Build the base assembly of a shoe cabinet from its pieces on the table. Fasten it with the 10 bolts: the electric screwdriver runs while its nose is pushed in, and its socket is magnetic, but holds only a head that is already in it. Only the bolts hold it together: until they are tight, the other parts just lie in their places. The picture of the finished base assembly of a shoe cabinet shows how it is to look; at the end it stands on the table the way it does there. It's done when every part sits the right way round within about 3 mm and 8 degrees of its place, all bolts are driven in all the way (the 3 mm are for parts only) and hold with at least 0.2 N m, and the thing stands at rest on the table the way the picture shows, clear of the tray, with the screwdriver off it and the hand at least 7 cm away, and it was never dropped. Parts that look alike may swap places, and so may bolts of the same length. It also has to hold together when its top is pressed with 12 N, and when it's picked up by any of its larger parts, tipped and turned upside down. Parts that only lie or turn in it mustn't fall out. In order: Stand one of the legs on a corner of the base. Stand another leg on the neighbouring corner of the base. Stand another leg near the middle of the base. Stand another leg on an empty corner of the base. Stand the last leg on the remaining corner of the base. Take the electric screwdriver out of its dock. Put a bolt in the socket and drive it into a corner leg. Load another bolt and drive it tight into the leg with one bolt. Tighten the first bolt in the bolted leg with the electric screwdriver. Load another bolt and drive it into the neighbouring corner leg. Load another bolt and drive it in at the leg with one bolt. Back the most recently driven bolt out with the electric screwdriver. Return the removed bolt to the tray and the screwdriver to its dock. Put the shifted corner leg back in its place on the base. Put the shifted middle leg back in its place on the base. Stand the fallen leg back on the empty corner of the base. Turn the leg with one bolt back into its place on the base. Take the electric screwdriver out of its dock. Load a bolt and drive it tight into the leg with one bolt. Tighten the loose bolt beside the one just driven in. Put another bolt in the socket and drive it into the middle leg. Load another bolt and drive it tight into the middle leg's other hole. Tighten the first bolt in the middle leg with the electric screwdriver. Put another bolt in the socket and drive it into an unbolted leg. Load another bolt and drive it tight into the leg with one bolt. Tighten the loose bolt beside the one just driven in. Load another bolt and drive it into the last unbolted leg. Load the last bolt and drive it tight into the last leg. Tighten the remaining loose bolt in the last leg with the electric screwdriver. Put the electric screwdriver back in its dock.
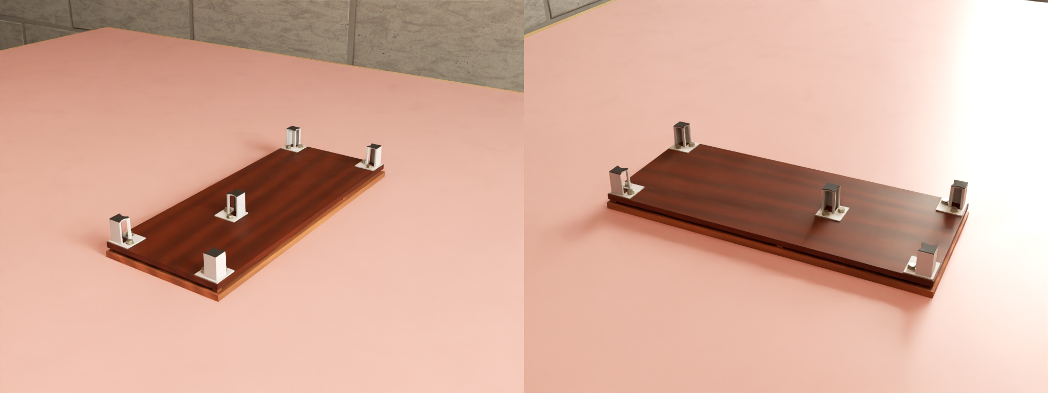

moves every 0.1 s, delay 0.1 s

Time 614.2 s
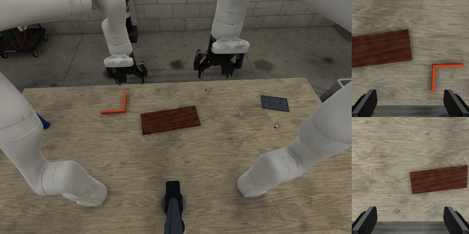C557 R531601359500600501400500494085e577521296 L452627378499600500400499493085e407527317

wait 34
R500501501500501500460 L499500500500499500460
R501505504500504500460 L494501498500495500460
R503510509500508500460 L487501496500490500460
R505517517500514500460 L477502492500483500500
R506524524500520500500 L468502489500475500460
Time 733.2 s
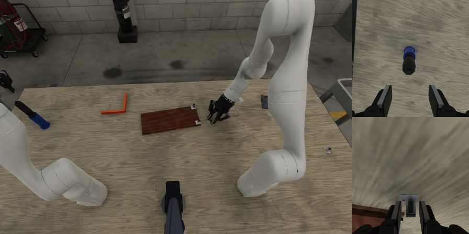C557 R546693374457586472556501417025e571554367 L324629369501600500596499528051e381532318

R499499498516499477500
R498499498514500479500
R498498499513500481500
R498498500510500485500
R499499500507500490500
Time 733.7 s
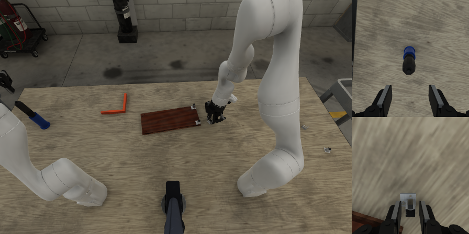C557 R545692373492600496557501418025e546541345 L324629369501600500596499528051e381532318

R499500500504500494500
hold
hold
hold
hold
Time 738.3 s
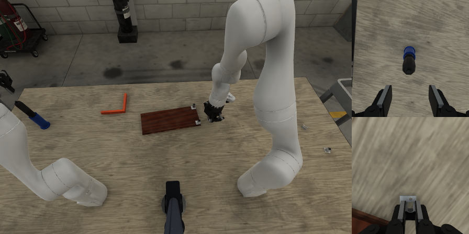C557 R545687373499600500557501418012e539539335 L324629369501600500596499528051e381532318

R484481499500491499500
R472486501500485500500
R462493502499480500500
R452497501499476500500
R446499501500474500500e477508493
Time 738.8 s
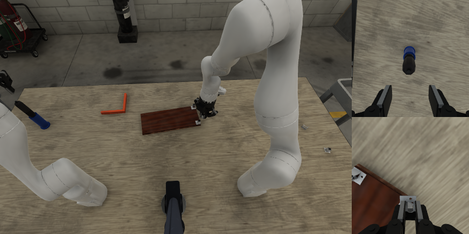C557 R529681374499600499579501438012e535537327 L324629369501600500596499528051e381532318

R445500502501472500500
R445500501500472500500
R445500500500472500500
R444501500500473500500
R446502501500474501500
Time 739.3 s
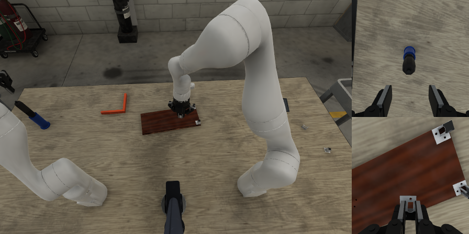C557 R499681374500600500599500485012e523543326 L324629369501600500596499528051e381532318

R450503501500475501500
R460505501500480501500
R471506500500486500500
R484506501500492501500
R491505500500496501500
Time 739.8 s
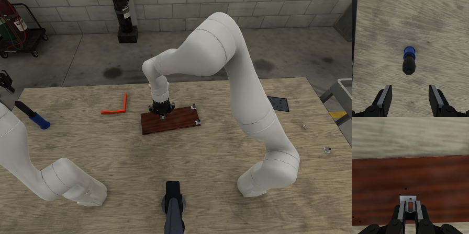C557 R480683375500600499599500517012e516549328 L324629369501600500596499528051e381532318

R498504501
hold
R501500500
hold
hold
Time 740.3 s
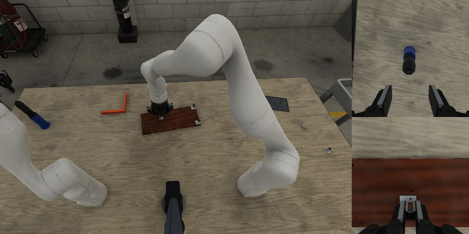C557 R479684375499600499598501519012e515551329 L324629369501600500596499528051e381532318

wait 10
R500501500
R500503500
R501505500
R501509501
R501511501
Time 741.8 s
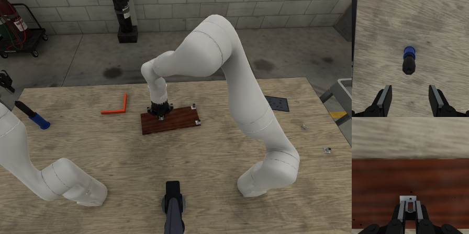C557 R479686375499600500598501519012e514551330 L324629369501600500596499528051e381532318

R501510500
R500505501
hold
R501501500
hold
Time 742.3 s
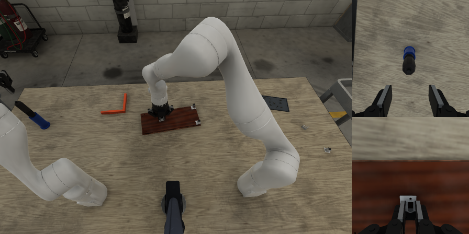C557 R480689375499600499598501519012e513553331 L324629369501600500596499528051e381532318

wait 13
R500501500
hold
R500502500
hold
hold
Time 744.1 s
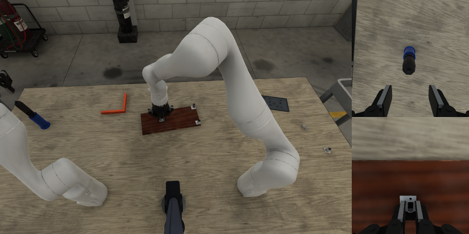C557 R480690375499600499598501519012e513553331 L324629369501600500596499528051e381532318

hold
R500500501500500500514
R500500501500500500512
R500500500
hold
hold
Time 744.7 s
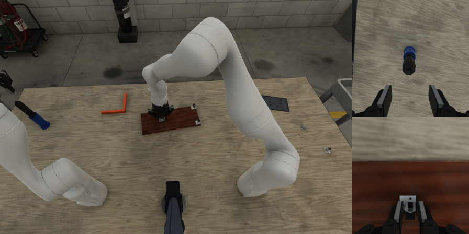C557 R480690376499600499598501519024e513553332 L324629369501600500596499528051e381532318

hold
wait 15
R500500500500500500476
hold
hold
hold
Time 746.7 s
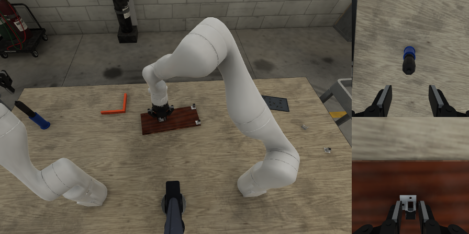C557 R480690376499600499598501519012e513553331 L324629369501600500596499528051e381532318

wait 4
R500499500
hold
hold
hold
R500501500500500500514
R500501500500500500512
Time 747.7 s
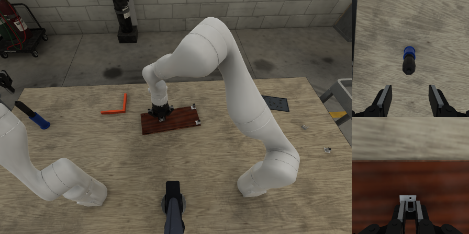C557 R480689376499600499598501519012e513553331 L324629369501600500596499528051e381532318

hold
hold
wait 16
R500500500500500500476
hold
hold
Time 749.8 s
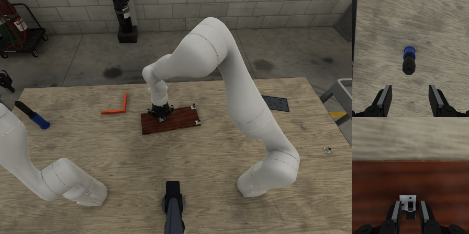C557 R480690376499600499598501519024e513553331 L324629369501600500596499528051e381532318

hold
hold
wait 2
R500499499
hold
hold
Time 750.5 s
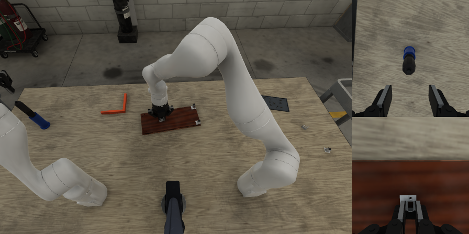C557 R480689375499600499598501519012e513553331 L324629369501600500596499528051e381532318

hold
hold
R500501500500500500515
R500501500500500500512
hold
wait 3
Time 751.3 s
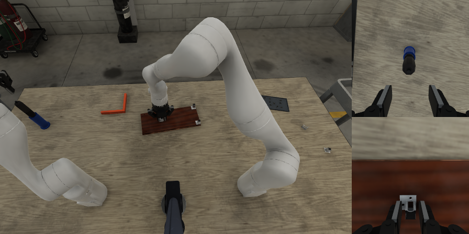C557 R480690375499600499598501519024e513553331 L324629369501600500596499528051e381532318

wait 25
R500499500
R500497500
R499493501
R500488500
R502483500500500500505
R509482499
